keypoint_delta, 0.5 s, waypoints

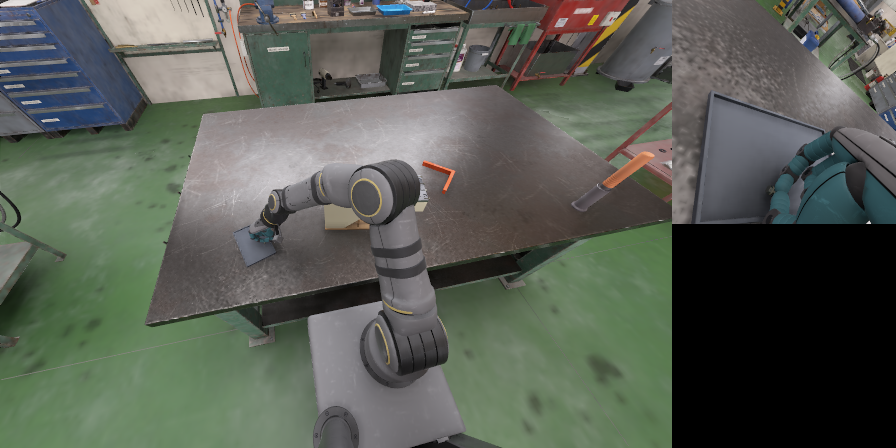R -231 626 391, 5 100 -1, -99 6 14, 0, tips 15 34 90, 17 44 92, 5 37 53. Base. Camera 1389, 0 81 59, 100 0 0

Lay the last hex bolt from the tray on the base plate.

R500487499504499499495499500t501506497i500495497m500501500
